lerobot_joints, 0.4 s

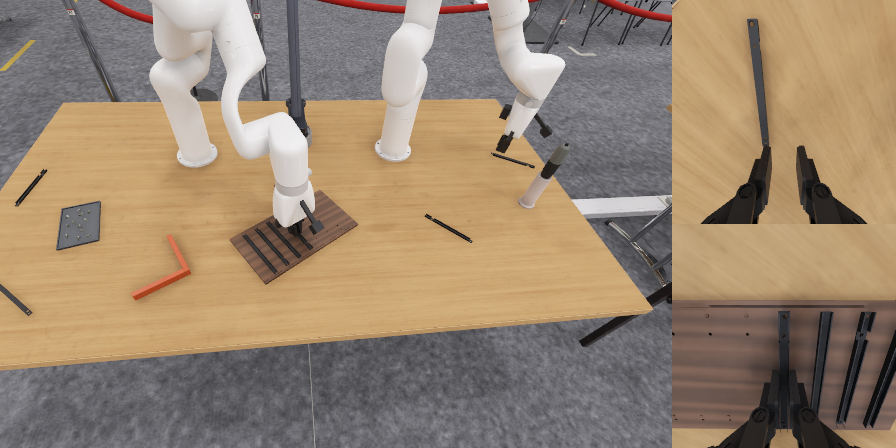R joints 64 20 -23 128 14 34 -4, 415 -23 800, 0 1 -100, 56 -83 -1, 9. L joints -56 -2 -24 147 2 38 -25, 126 687 833, 2 -7 -100, 84 -55 5, 26. Camera 1005 -18 1514, -63 11 -77, 11 99 6
{"right_j1.pos": 64.2, "right_j2.pos": 19.6, "right_j3.pos": -23.1, "right_j4.pos": 128.4, "right_j5.pos": 14.2, "right_j6.pos": 34.1, "right_j7.pos": -3.9, "right_grip.pos": 10, "left_j1.pos": -55.8, "left_j2.pos": -1.6, "left_j3.pos": -24.5, "left_j4.pos": 147.0, "left_j5.pos": 1.7, "left_j6.pos": 37.9, "left_j7.pos": -24.8, "left_grip.pos": 29}

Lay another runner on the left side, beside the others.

{"right_j1.pos": 64.2, "right_j2.pos": 19.5, "right_j3.pos": -23.1, "right_j4.pos": 128.4, "right_j5.pos": 14.2, "right_j6.pos": 34.2, "right_j7.pos": -3.9, "right_grip.pos": 0, "left_j1.pos": -56.5, "left_j2.pos": 5.8, "left_j3.pos": -25.0, "left_j4.pos": 146.7, "left_j5.pos": 5.6, "left_j6.pos": 28.0, "left_j7.pos": -28.2, "left_grip.pos": 29}
